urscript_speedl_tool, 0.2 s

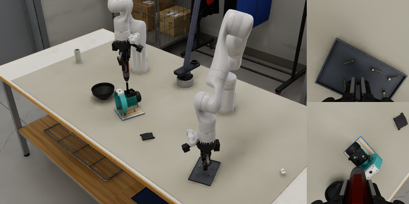R -171 823 1613, 0 100 1, -27 1 -96, 30. L 172 1051 1131, 0 100 0, -6 0 100, 6. Camera 1095, -2 54 84, 100 4 0

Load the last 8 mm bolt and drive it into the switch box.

speedl(in_tool([0.000, 0.000, 0.000, 0.00, 0.00, 0.00]), a=5) # right
rq_move(198) # right
speedl(in_tool([-0.010, 0.011, 0.019, 0.00, 0.00, -0.39]), a=5) # left
rq_move(244) # left
